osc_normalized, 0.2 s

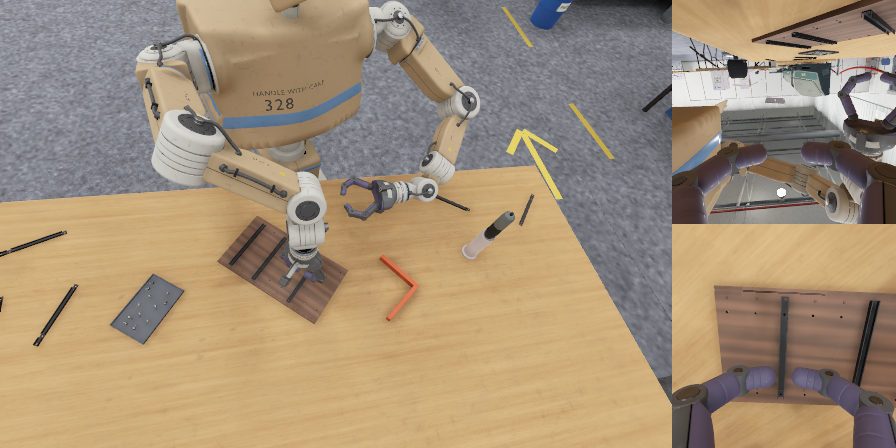R 453 -161 836, 0 1 -100, -86 -51 0, 12, tips 0 -15 130, 0 14 131. L 333 12 895, -26 -97 0, 97 -26 0, 28, tips 0 22 130, 0 -22 130. Base. Camera 718 -320 1637, -38 33 -86, 47 87 12

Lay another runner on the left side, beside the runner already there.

[0.000, 0.008, 0.001, 0.000, 0.000, 0.000, 0.80, 0.000, 0.000, 0.000, 0.000, 0.000, 0.000, 0.001, 0.008, 0.000, 0.000, 0.000, 0.000, 0.56, 0.000, 0.000, 0.000, 0.000, 0.000, 0.000, -0.001, -0.018, -0.008]
